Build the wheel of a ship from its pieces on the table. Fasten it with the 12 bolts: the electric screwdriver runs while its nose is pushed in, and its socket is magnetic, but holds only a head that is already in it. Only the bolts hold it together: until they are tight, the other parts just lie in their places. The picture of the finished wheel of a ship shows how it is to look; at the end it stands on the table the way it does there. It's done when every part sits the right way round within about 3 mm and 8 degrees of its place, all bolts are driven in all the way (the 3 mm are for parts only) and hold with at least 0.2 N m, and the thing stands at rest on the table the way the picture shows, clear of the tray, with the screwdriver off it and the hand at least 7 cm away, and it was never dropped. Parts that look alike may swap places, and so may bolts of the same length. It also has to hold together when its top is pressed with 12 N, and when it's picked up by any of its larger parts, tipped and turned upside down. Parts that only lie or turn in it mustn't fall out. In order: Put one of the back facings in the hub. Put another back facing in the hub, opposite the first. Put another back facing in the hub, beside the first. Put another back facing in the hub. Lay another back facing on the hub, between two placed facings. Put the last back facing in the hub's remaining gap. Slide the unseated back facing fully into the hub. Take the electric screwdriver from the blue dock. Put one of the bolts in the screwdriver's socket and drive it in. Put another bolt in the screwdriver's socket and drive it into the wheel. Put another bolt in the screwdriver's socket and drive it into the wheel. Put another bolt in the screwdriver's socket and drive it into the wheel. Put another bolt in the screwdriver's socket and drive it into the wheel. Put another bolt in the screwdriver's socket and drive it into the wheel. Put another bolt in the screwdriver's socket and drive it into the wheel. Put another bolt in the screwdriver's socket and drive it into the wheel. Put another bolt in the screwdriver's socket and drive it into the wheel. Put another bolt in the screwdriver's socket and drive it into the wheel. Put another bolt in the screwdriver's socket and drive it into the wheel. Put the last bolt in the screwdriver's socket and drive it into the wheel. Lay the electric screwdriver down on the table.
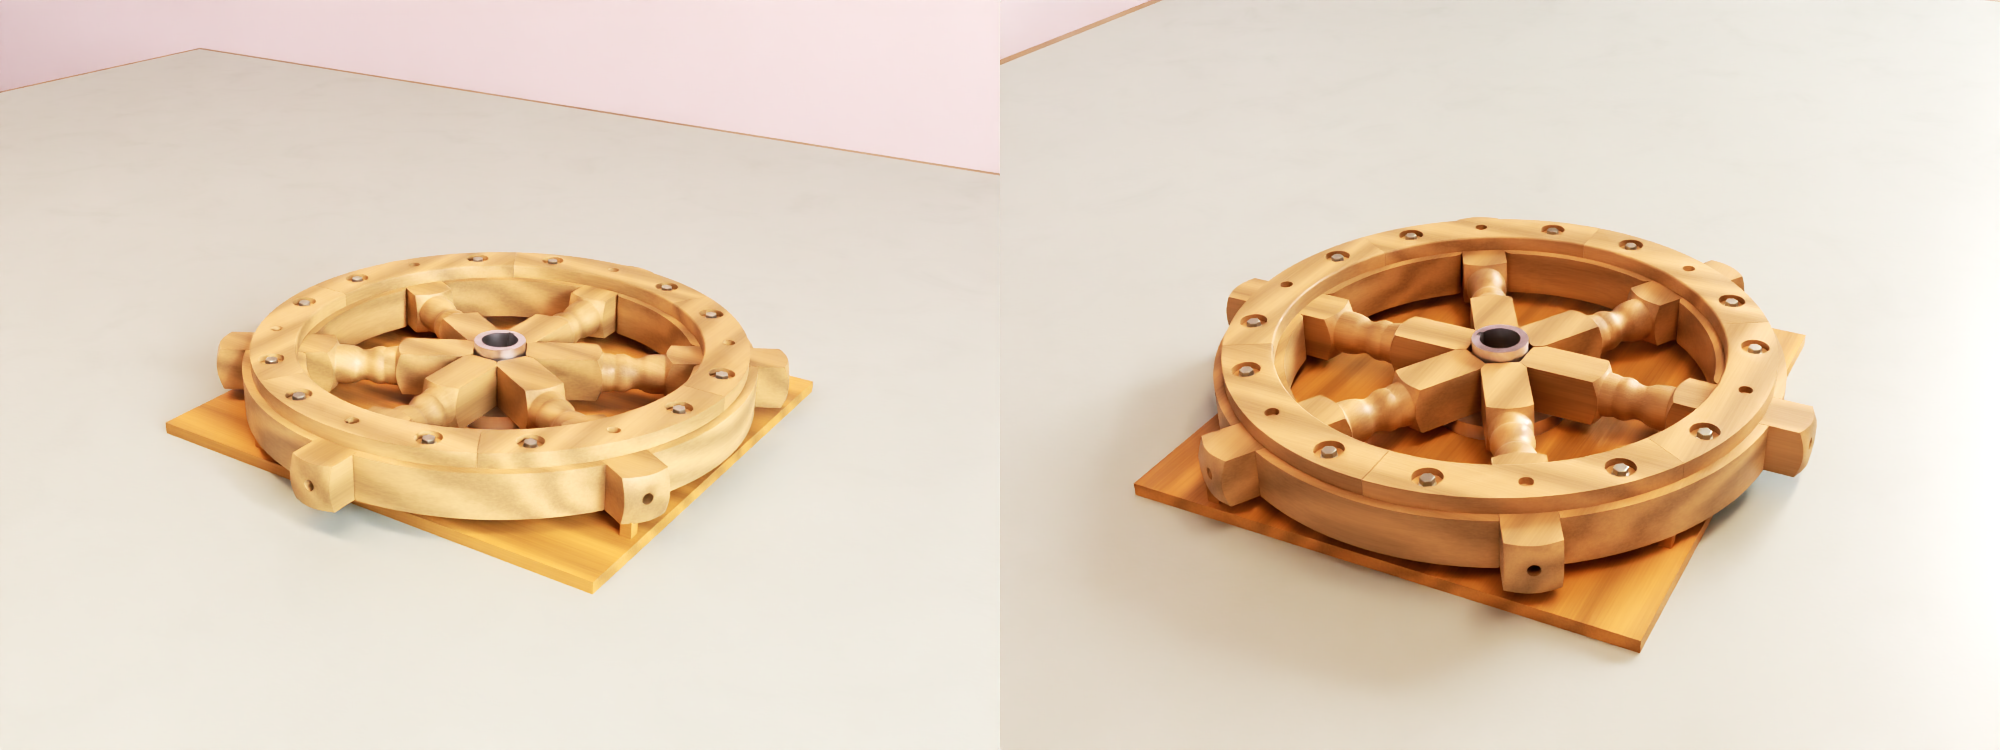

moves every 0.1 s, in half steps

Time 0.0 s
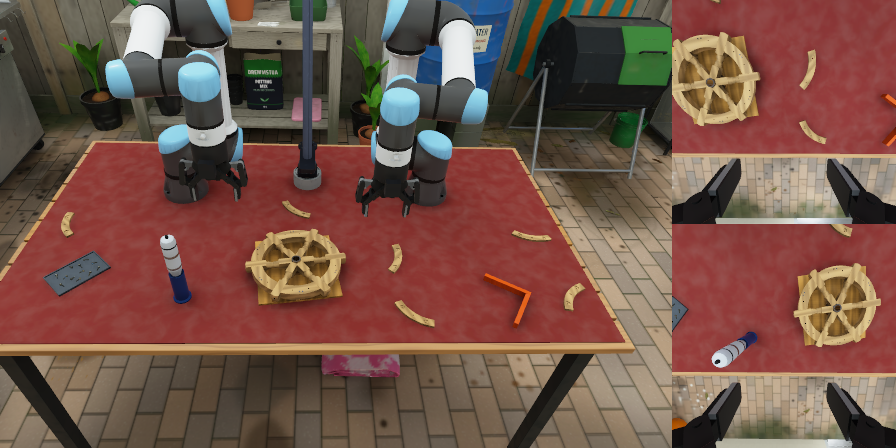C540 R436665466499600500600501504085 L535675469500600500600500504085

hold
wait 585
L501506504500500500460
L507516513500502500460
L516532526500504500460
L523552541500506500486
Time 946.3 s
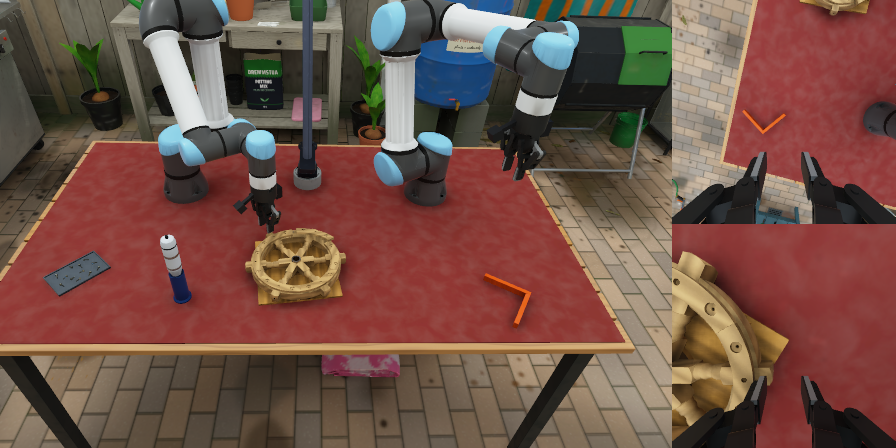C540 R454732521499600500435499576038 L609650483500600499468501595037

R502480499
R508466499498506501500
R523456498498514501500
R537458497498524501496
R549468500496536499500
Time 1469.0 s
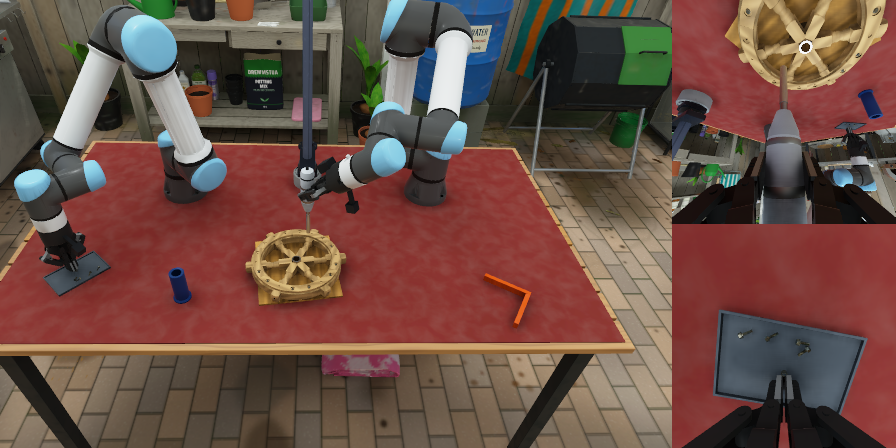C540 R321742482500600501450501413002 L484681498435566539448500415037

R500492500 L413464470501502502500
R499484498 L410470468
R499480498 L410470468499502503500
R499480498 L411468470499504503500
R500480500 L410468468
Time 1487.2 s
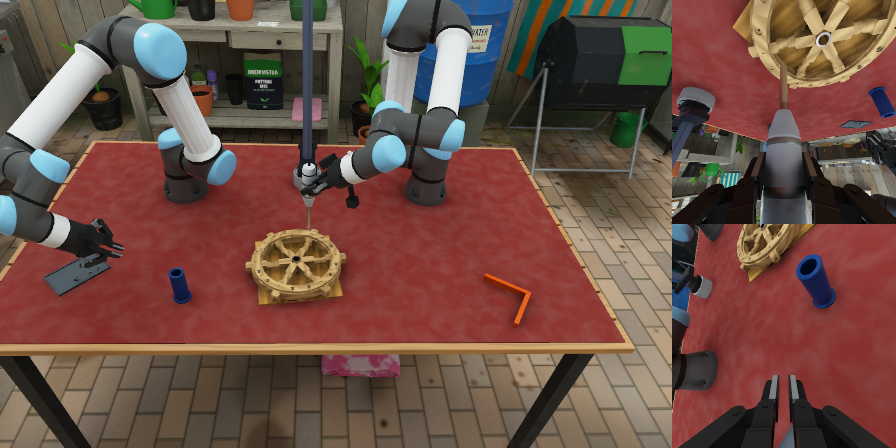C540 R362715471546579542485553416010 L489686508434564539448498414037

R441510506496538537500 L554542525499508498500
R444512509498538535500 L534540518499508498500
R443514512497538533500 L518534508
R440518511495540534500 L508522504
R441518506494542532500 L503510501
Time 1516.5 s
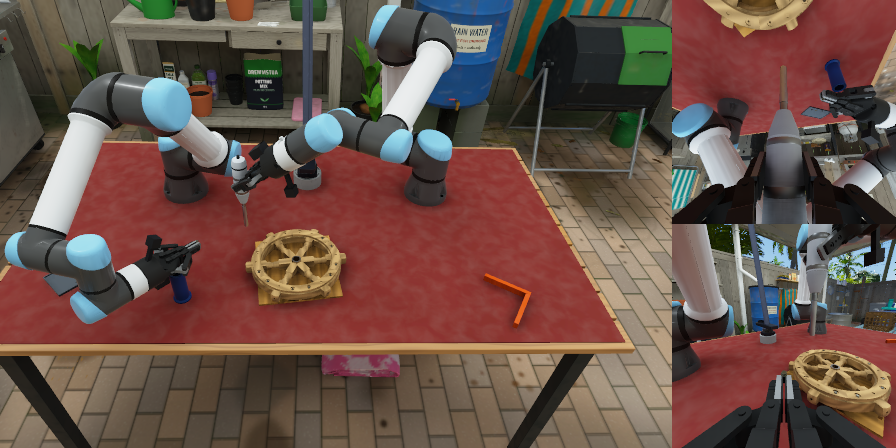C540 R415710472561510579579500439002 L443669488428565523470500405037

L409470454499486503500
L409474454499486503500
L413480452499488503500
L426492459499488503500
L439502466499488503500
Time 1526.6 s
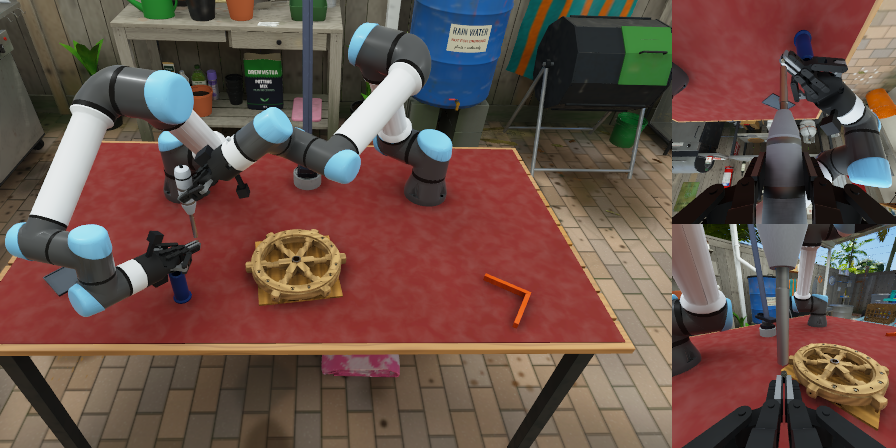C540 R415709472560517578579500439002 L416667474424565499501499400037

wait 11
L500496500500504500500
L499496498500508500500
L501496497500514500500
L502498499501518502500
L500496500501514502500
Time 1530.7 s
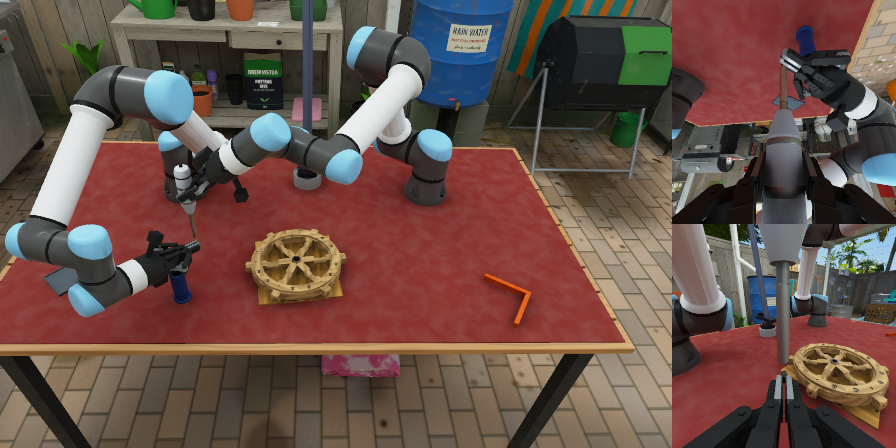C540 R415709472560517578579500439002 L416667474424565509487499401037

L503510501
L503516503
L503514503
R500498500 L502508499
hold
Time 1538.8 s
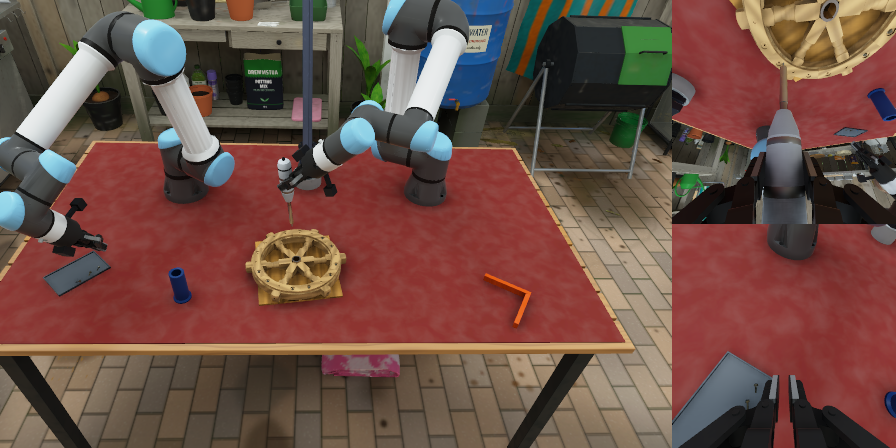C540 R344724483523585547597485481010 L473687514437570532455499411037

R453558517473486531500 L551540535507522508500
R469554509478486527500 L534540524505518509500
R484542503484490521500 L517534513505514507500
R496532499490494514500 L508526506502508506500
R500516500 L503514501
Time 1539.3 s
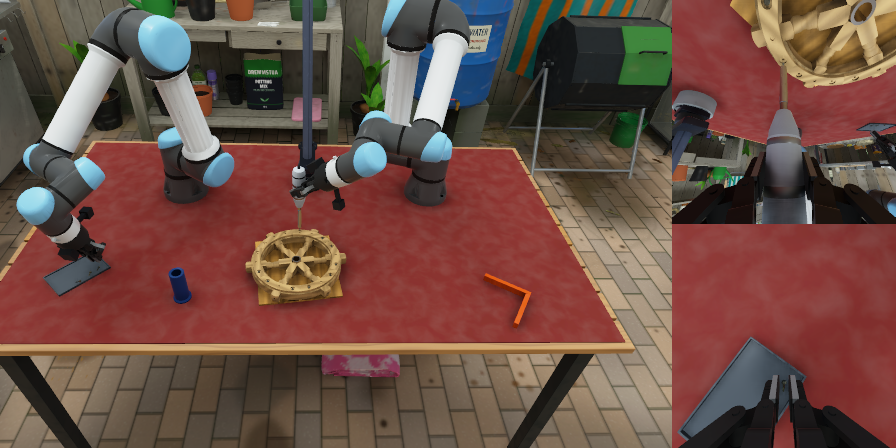C540 R338736484504593535600500490010 L479696519436565542444499417037

L502504499
R502500499
hold
hold
hold
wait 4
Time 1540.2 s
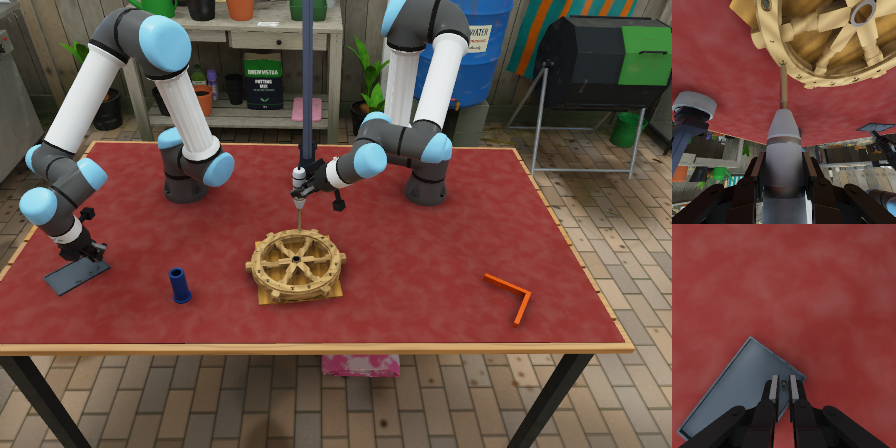C540 R338736484503594535600500491010 L480696519436565542444498417037

hold
hold
hold
hold
hold
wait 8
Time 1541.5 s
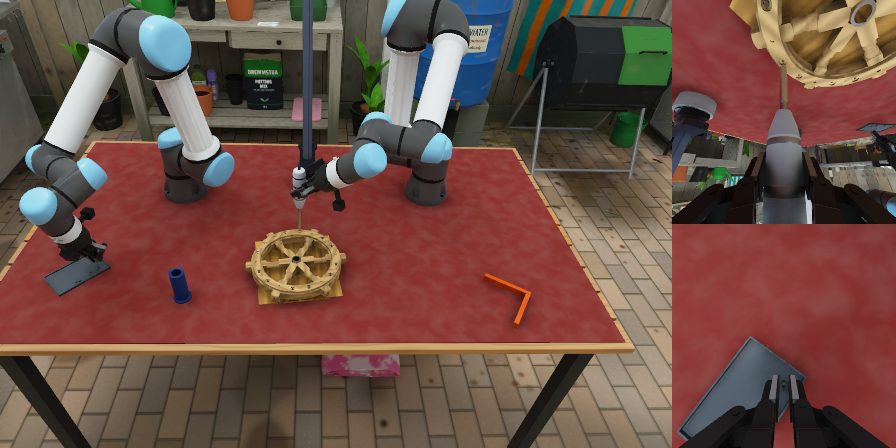C540 R338736484503594535600500491010 L480696519436565542444498417037

hold
hold
hold
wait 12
R500508500498504501500 L500500500
R501518502496508499500 L498504501
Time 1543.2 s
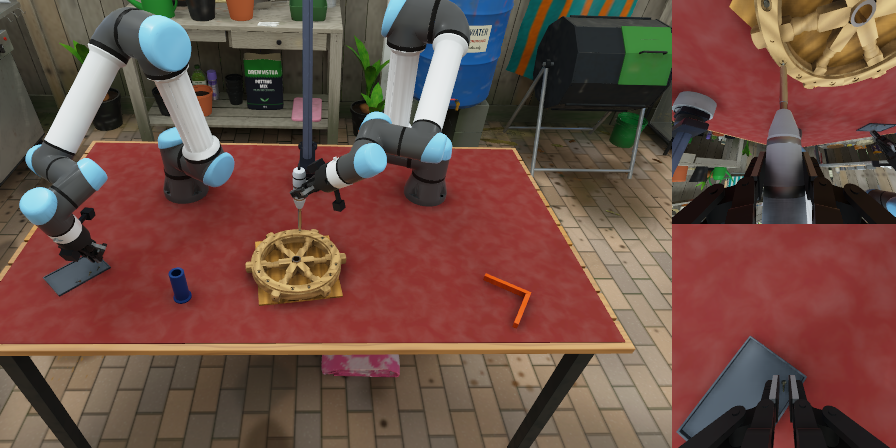C540 R338736484503594534599501489010 L480697519436565542444498417037

R501522502497508499500 L498506501
R500520500 L501504502
R500514500 L503502501
R500508500 L502502499
R500506500
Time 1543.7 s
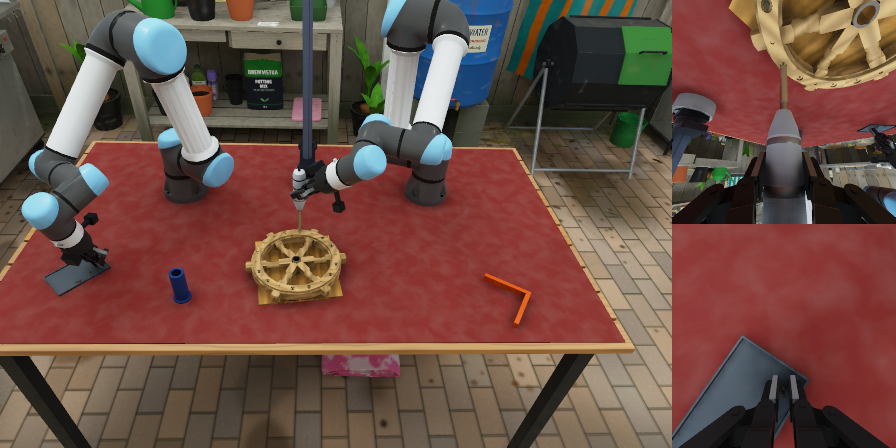C540 R338741485505594533599500486010 L480698519436565542444498417037

L500500500
R500502500 L500500500
L500502500
L500504500
L500504500
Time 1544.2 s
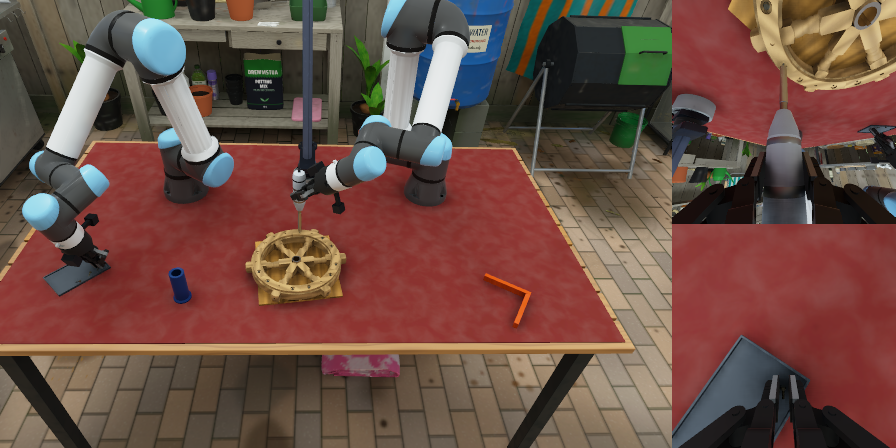C540 R338742485505594533599500486010 L479699519436565542444498417037

L500502500
hold
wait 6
R500500500500500500490
L500502500
L500506500
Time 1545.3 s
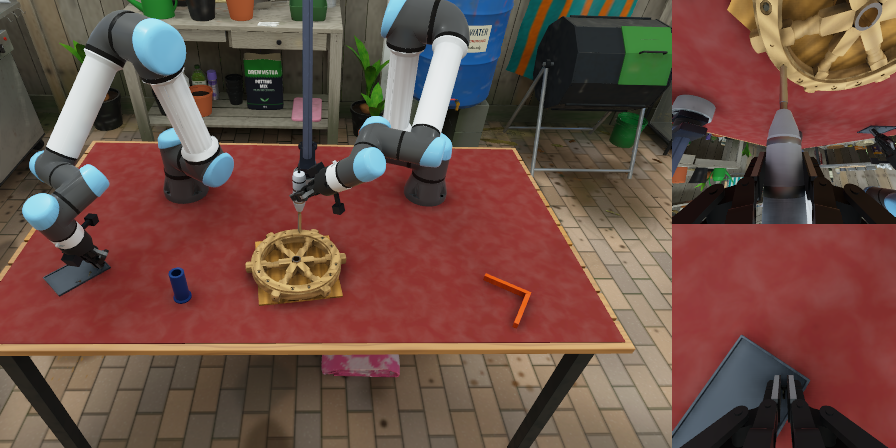C540 R338741485505594533599500486006 L479700519436565542444498417037

L500508500
L500510500
hold
L500508500
hold
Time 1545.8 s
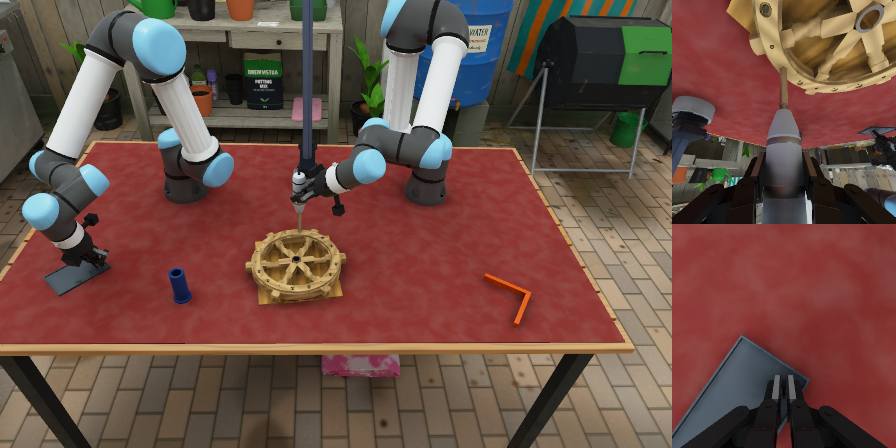C540 R338741485505594533599500486006 L479701519436565542444499417037

hold
R498494501
R499486503500502500500
R493484505500512500500
R488490508500524500500
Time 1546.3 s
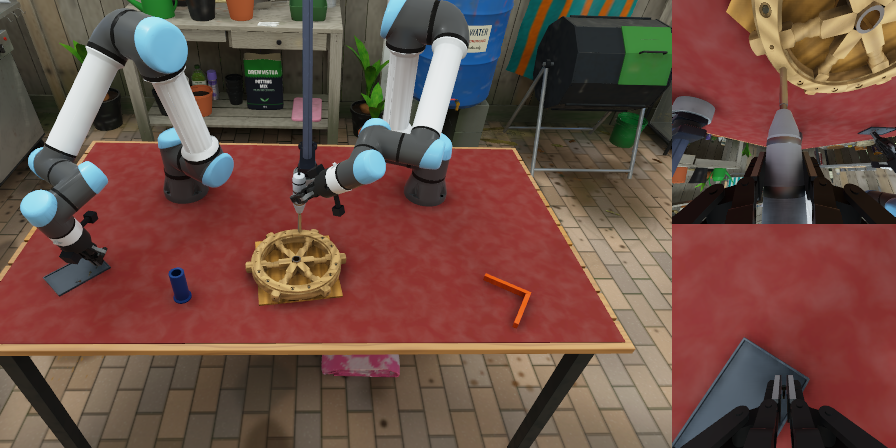C540 R337739485506594533598500482006 L479701519436565542444499417037

R488494513500534500500
R486498514501540502500
R486502514503536501500
R485506512502528499500
R490510508500518500500
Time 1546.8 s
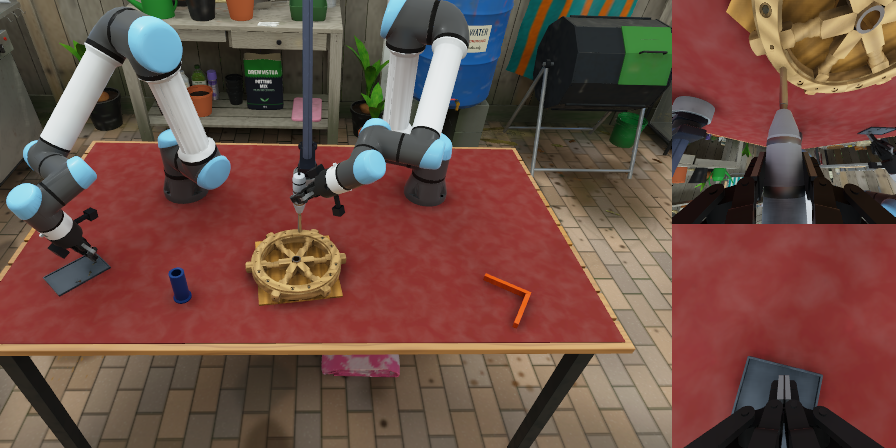C540 R334739489515594530588501452000 L479701519436565542444499417037

R497516503
R501512502 L500506500
R500492500 L500498500
hold
hold
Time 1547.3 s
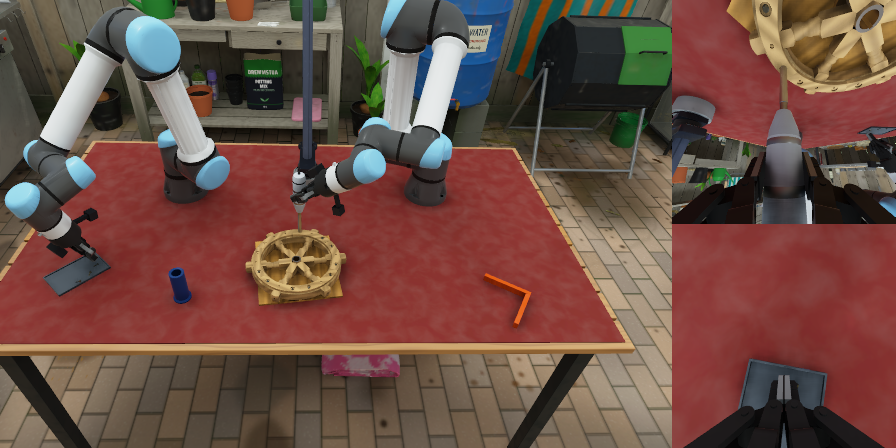C540 R333740489516594529586501450000 L479701519436565542444499417037

hold
hold
hold
L500506500
L500510500
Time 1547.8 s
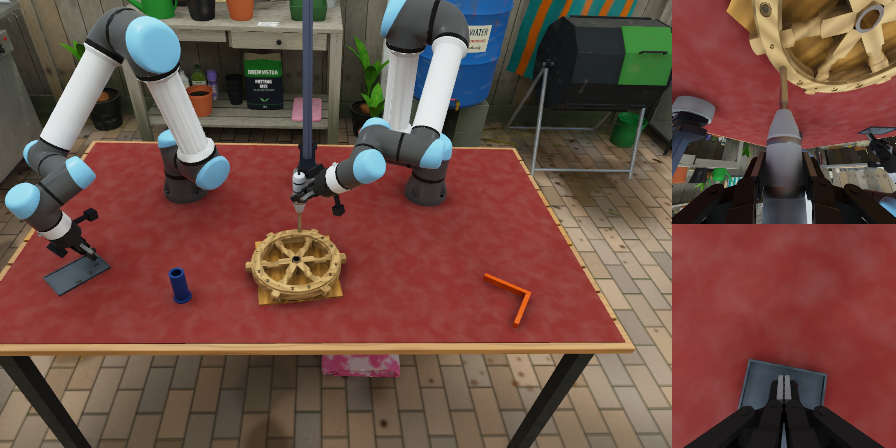C540 R333740489516594529586501450000 L479701519436565542444499417037

L500510500
L500508500
hold
hold
hold
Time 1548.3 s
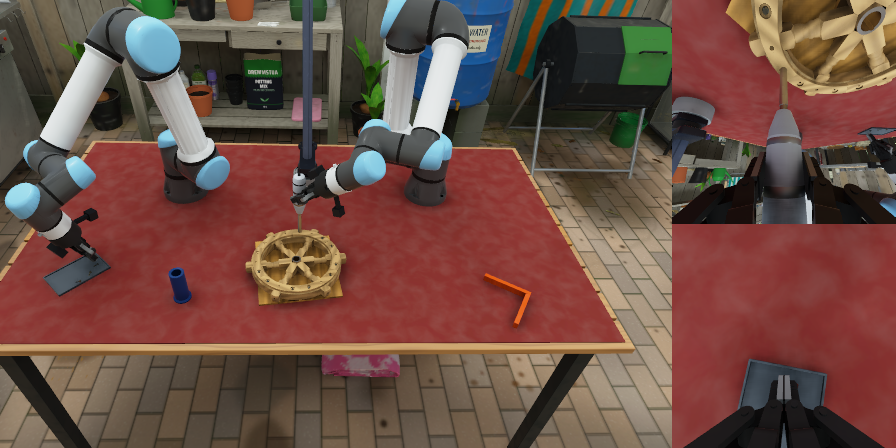C540 R333740489516594529586501450000 L479702519436565542444499417037

L501506502
hold
L500508500
hold
hold
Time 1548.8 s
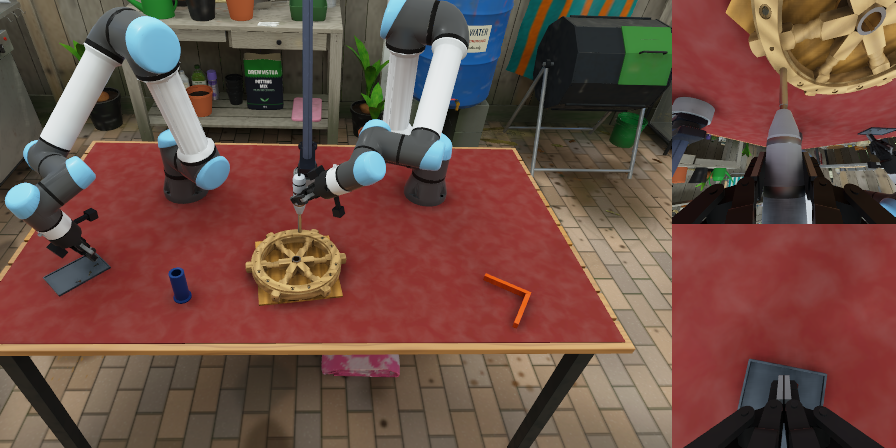C540 R333740489516594529586501450000 L480702519436565542444499417037

hold
hold
hold
hold
hold
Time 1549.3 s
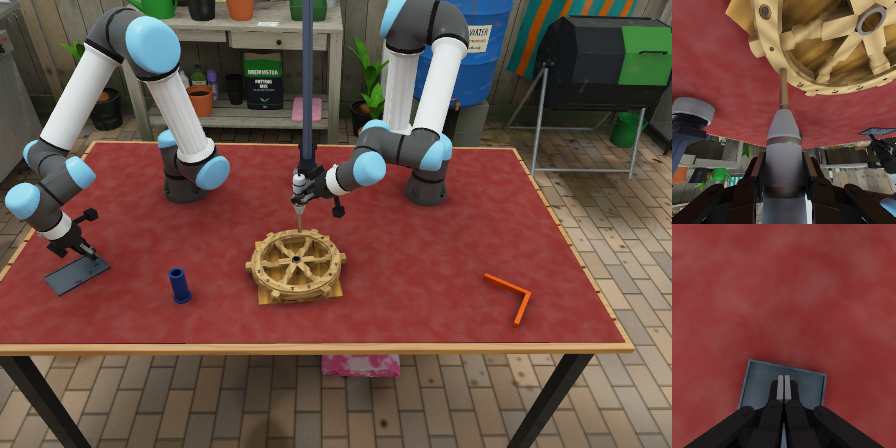C540 R333740489516594529586501450000 L479702519436565542444499417037

hold
hold
L501506502
hold
hold
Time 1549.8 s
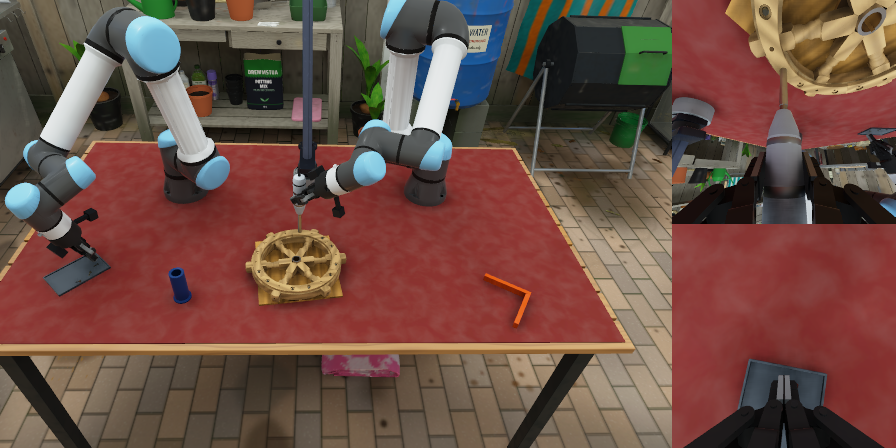C540 R333740489516594529586501450000 L479702519436565542444499417037

hold
hold
L501504502
L501500502
L500498500500498500500
L500498500500494500500
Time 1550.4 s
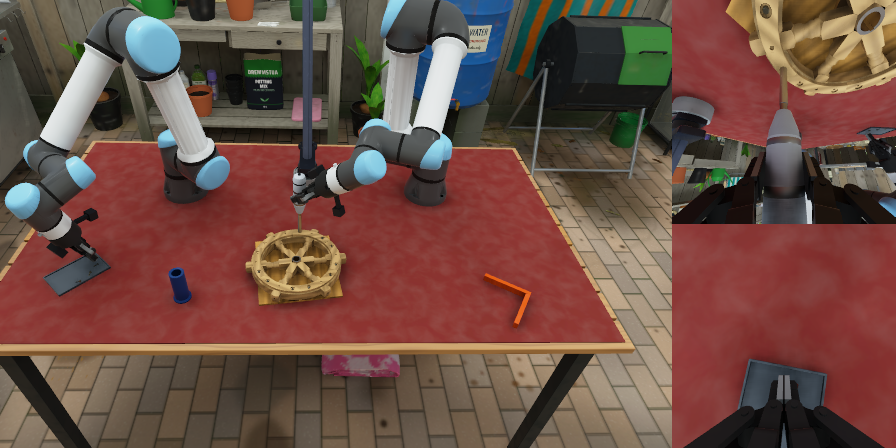C540 R333740489516594529586501450000 L480701519436565541445499416037

L500498500500492500500
L500498500
L500496500500496500500
L500494500500494500500
hold
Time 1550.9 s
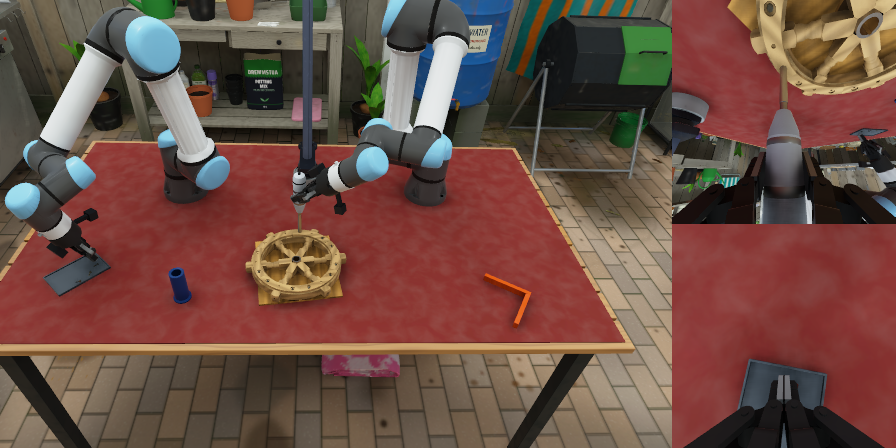C540 R333740489516594529586501450000 L479701519434565537450498413037

L502494499500498500500
hold
L500498500
hold
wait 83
R500500500500500500514
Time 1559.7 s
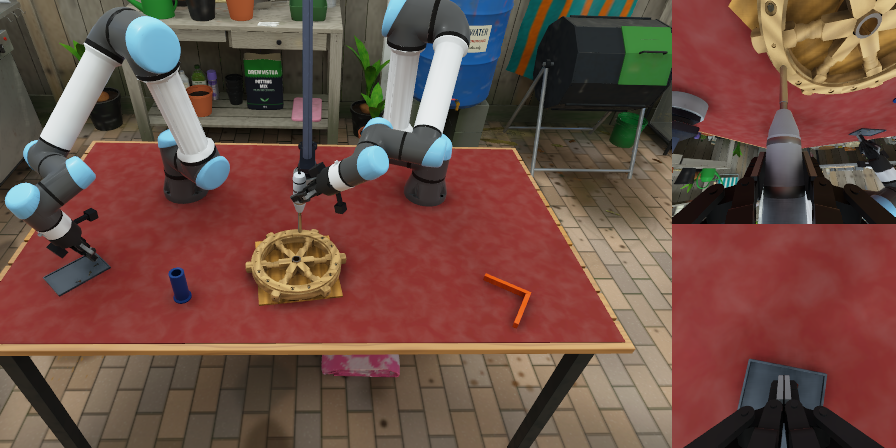C540 R333740489516594529586501450000 L480700519433565537450498413037

R499494498499504503510
R497486499498510505500
R499482498494518508500
R499484496492526513500
R500486494489534517500
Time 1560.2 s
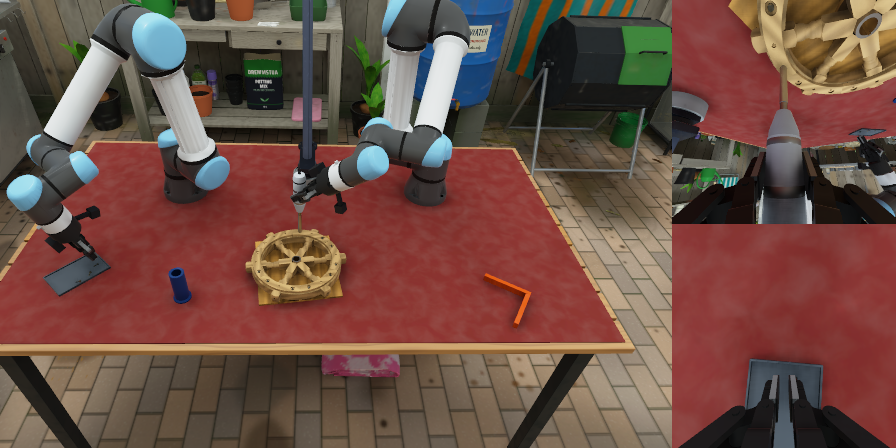C540 R333737488513596524579505439010 L480700519433565537450498413037

R502484493485538518500
R502486489483540519500
R499492485485540516500
R500502489486538514500
R502510493485532512500
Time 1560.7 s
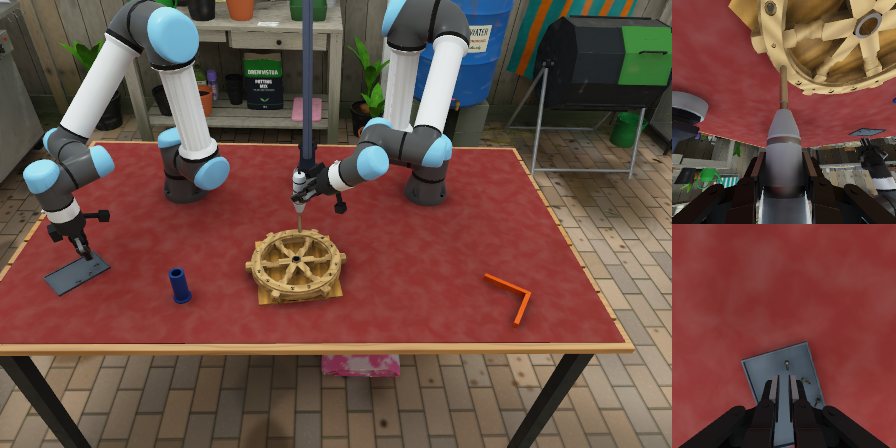C540 R333734486503600507550505414010 L480700519433565537450498413037

R502514495488522508500
R501516496493514505500
R499510498
hold
hold
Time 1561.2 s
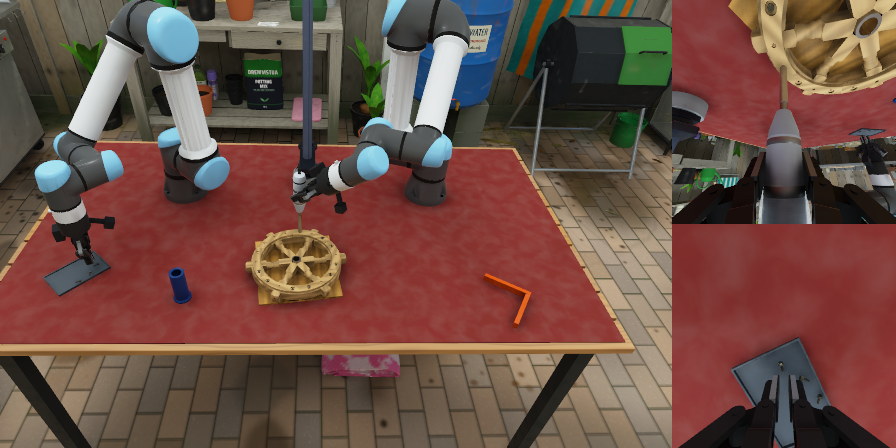C540 R333737485499600501539501408010 L480700519433565537450498413037

hold
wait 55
R498506501499492503500
R496516501498476505500
R499522503498472505500
R498518501499484504500
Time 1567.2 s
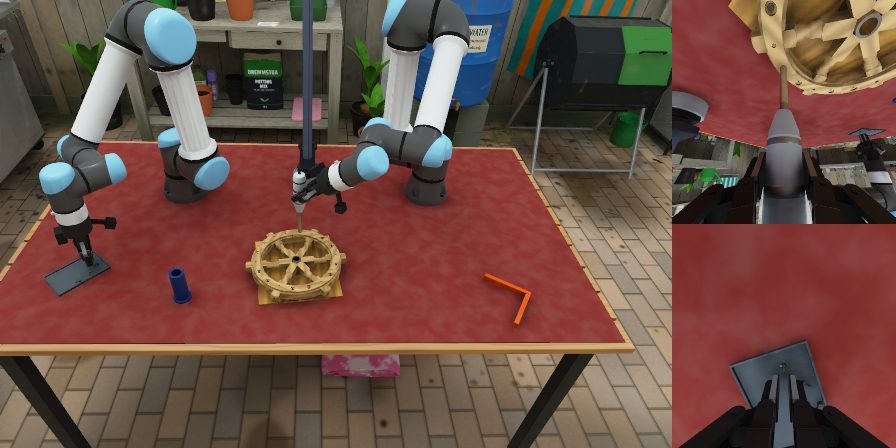C540 R333740485497600499552501414010 L480700519433565537450498413037

R500514500
R500510500500500500500
R501506502
hold
R500502500500500500503
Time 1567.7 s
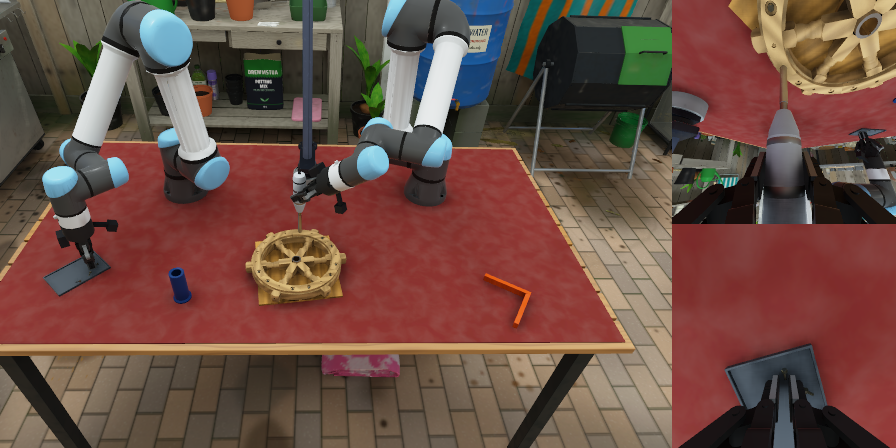C540 R333742485496600500553502415010 L480700519433565537450498413037

R500502500500500500503
R500500500500500500494
hold
hold
hold
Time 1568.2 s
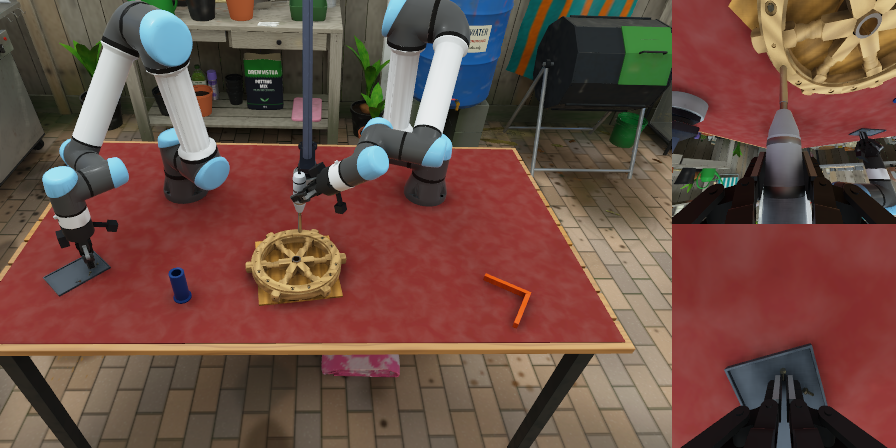C540 R333742485496600500553502415005 L480700519433565537450498413037

hold
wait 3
R501500502501500497500
R503502501502500495500
R504502501502500495500
hold
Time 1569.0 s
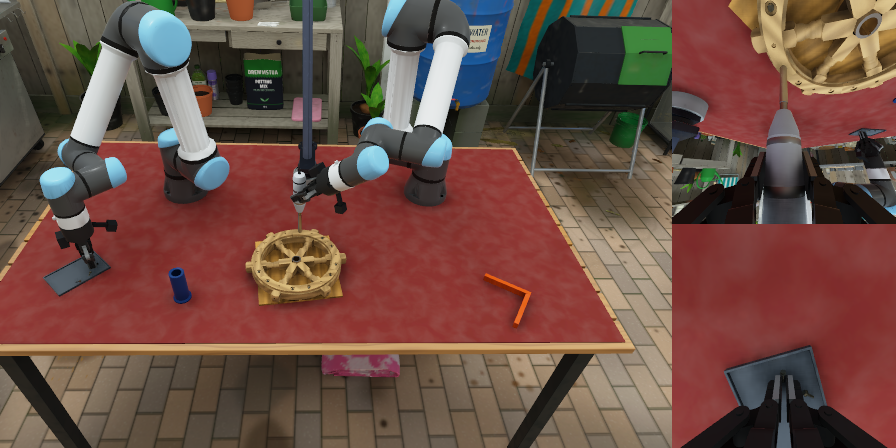C540 R333742485499600501553501415005 L480700519433565537450498413037

R501500502499500498500
hold
hold
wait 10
R500500500500500500495
L500486500
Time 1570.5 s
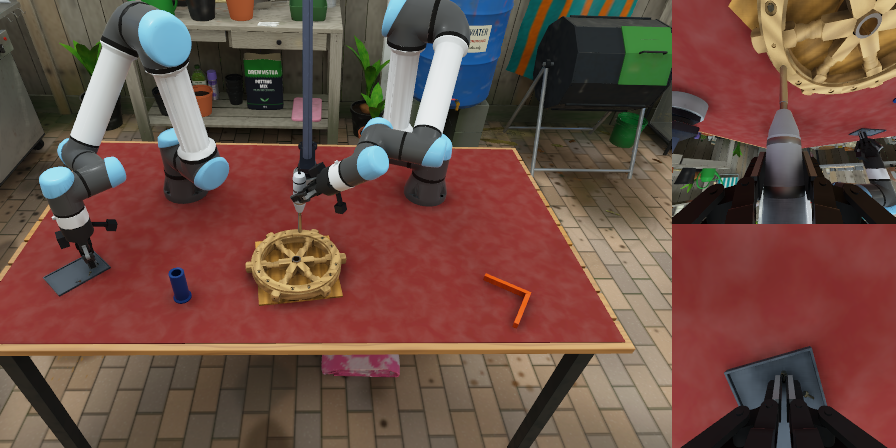C540 R333743486500600501553501415005 L480700519433565537450498413037

L500470500
L488452489
L471438478
L451436464500502500500
L435442453500504500500
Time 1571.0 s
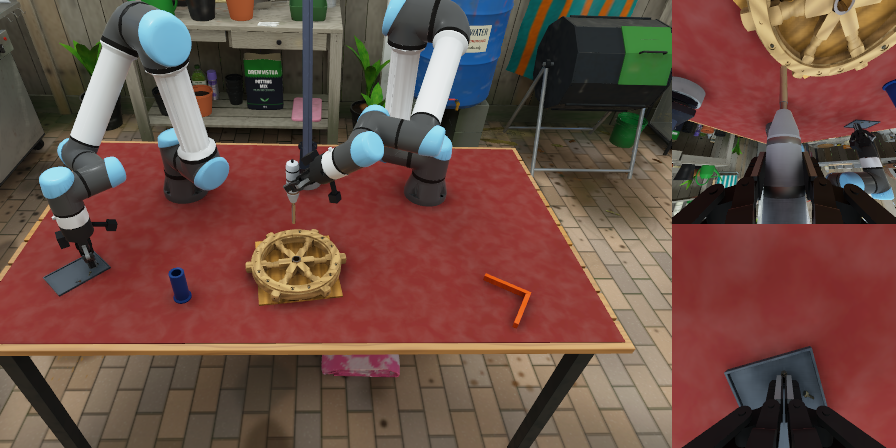C540 R333742486499600501553501415002 L473687515434565537450498413037

L426448446503504501500
L419452444501504502500
R500494500 L418458442
R500486500 L420462442501502502500
R500480500 L420464443501504502500
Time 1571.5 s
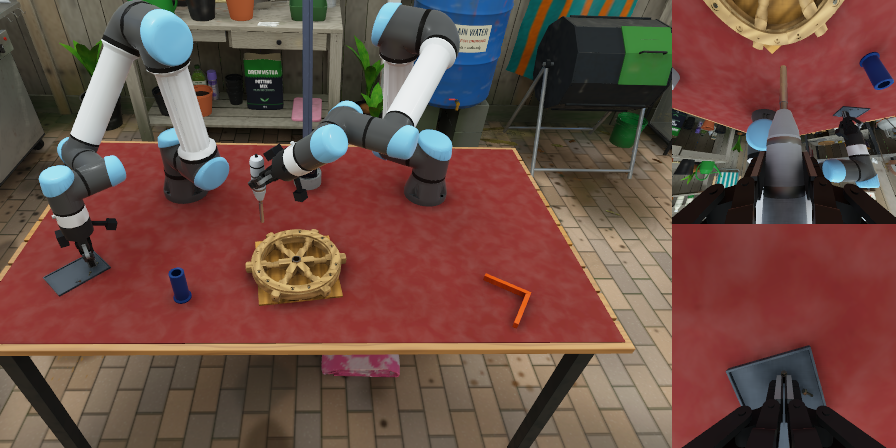C540 R334741486499600501553501415002 L452675500436565540446499416037

R498480501 L419464444499504503500
R498480501 L418462442499502503500
R500480500 L418464442501502502500
R502478499 L420468442501502502500
R500478500 L422474443501502502500
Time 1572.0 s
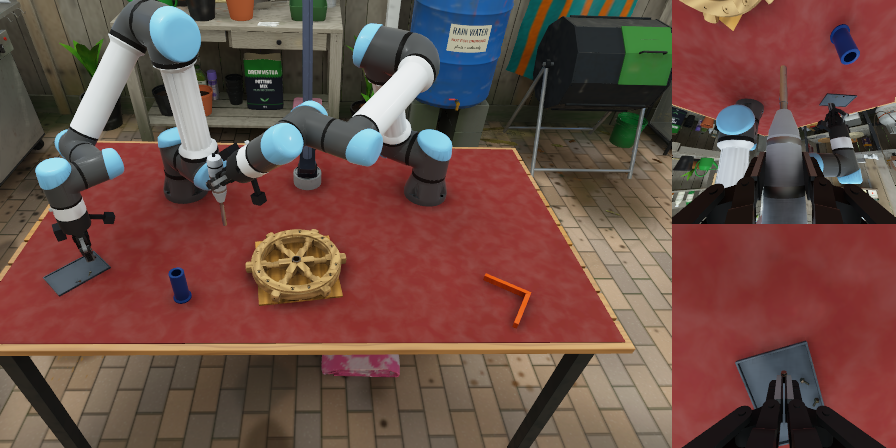C540 R334735486499600500553501415002 L430666484438565543443500418037

R500472500 L431484448499502503500
R504462499501498497500 L443496459499504503500
R515450495506496492500 L460508472
R531438491511492483500 L479520482
R547440490515488476500 L490516491
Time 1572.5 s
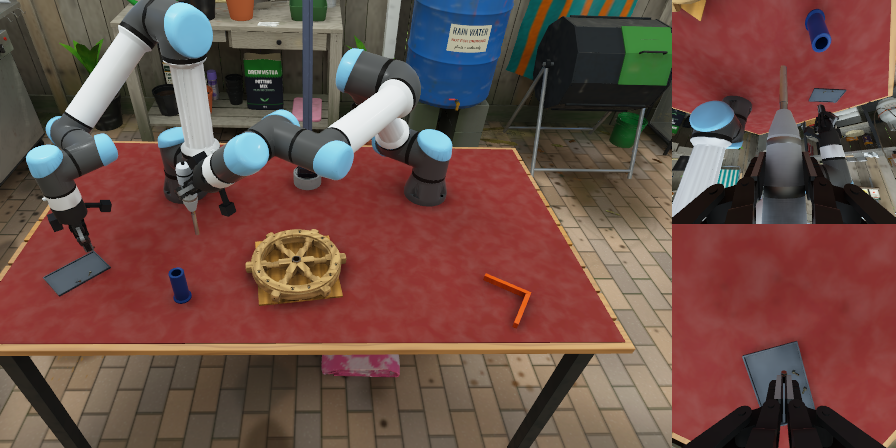C540 R337724485505600504556501417002 L417666475438565544441499419037

R561450487519484470500 L497506497
R568464482522484467500
R573474478523484464500
R575482478523486464500
R579486478524486466500
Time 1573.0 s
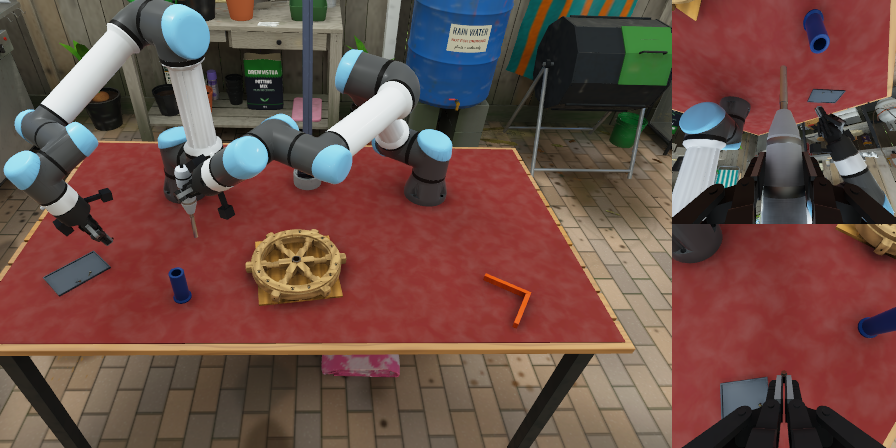C540 R355714480530592525567498426002 L416667474438565544441499419037

R579490478526486465500
R577494477526488465500
R576496475528490467500
R579494476529490468500
R579496478529490468500
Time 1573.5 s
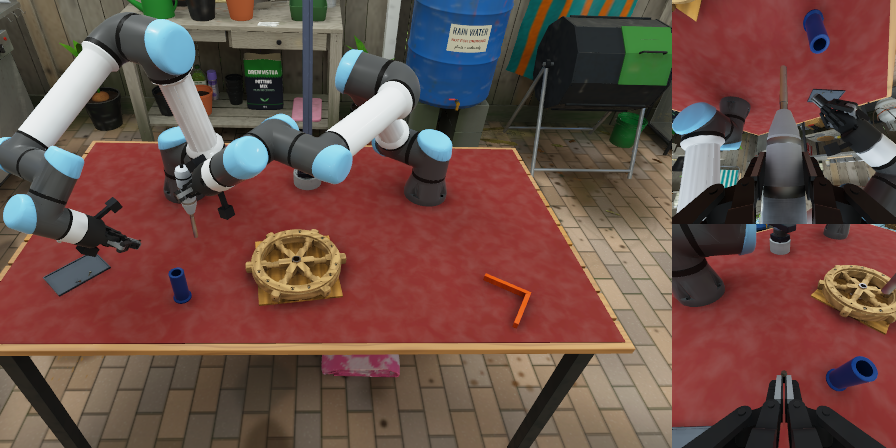C540 R377711474549571550575495434002 L416667474438565544441499419037

R579498478531492468500
R577498479534494469500
R577496483534494471500
R578494487536494475500
R578496491536496476500
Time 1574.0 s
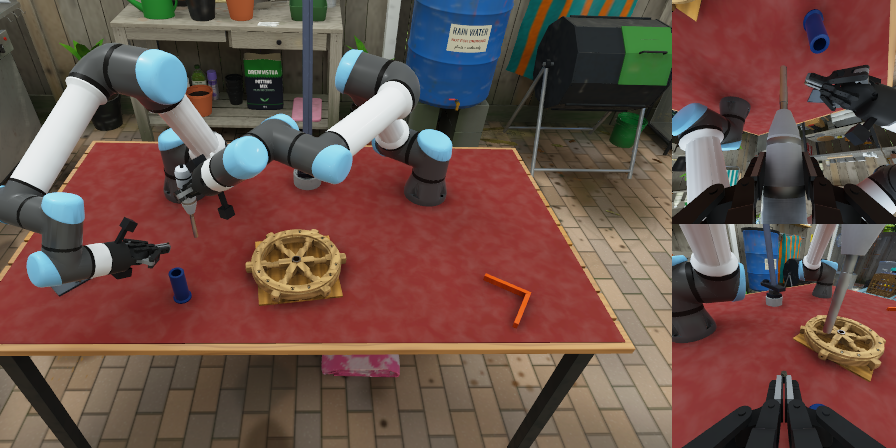C540 R398710469559539571578495438002 L416667474438565544441499419037

R575498497534496477500
R569500503533498480500
R556500510527498486500
R536502513518500491500
R520502510
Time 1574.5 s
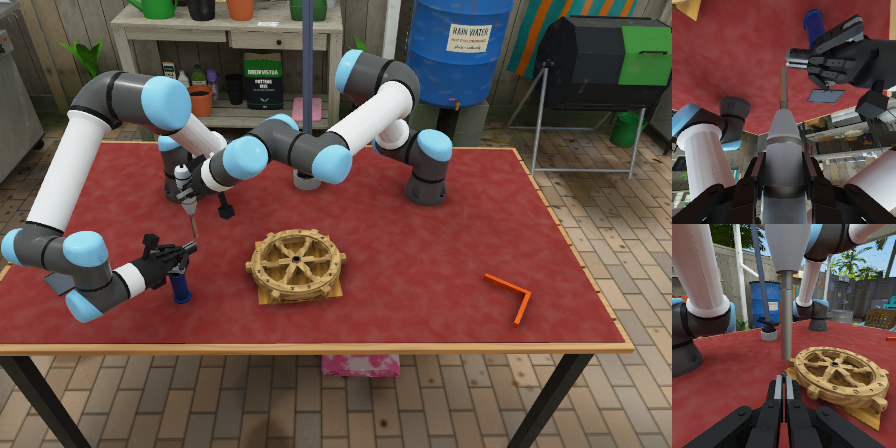C540 R414709471560511579580500440002 L416667474438565544441499419037

hold
R501502502502500499500
hold
R500500500
hold
